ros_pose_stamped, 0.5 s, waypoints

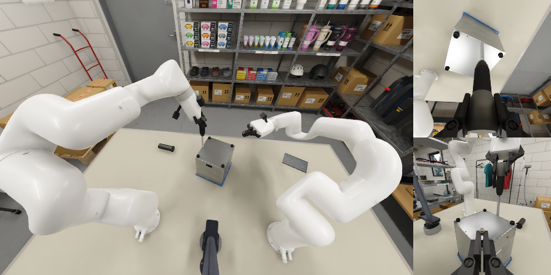R 482 -153 1028, -50 86 -4, 87 50 0, 2. L 422 88 1143, 6 -42 -91, 99 14 0, 34. Camera -81 9 1568, 68 8 -73, 11 -99 0
right_pose: {position: {x: 0.4821, y: -0.1529, z: 1.0276}, orientation: {x: -0.360, y: -0.623, z: -0.346, w: 0.602}}
right_gripper: {position: 0.0024}
left_pose: {position: {x: 0.4222, y: 0.0880, z: 1.1432}, orientation: {x: 0.641, y: 0.736, z: -0.142, w: 0.166}}
left_gripper: {position: 0.0337}

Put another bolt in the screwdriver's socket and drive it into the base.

right_pose: {position: {x: 0.4821, y: -0.1530, z: 1.0275}, orientation: {x: -0.360, y: -0.623, z: -0.346, w: 0.602}}
right_gripper: {position: 0.0019}
left_pose: {position: {x: 0.4213, y: 0.0873, z: 1.1373}, orientation: {x: 0.641, y: 0.736, z: -0.141, w: 0.166}}
left_gripper: {position: 0.0198}
